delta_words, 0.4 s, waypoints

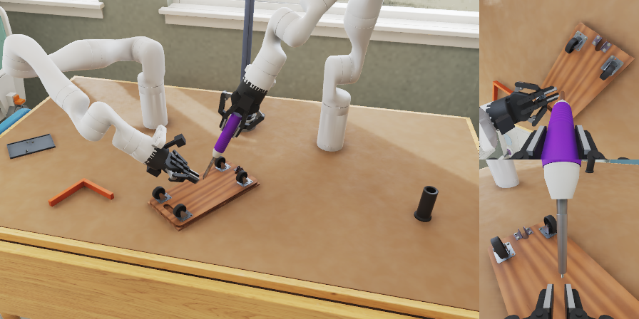R -140 794 1047, 76 65 9, 11 1 -99, 12. L -21 632 1059, -47 88 -7, 86 45 -23, 35. Camera 868, 0 57 82, 100 0 0

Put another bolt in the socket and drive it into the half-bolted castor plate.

R left 66 up 26 away 20 tipaway 18 cw 17 tipleft 7 close 2 L left 74 up 28 near 81 tipaway 2 tipright 17 close 9
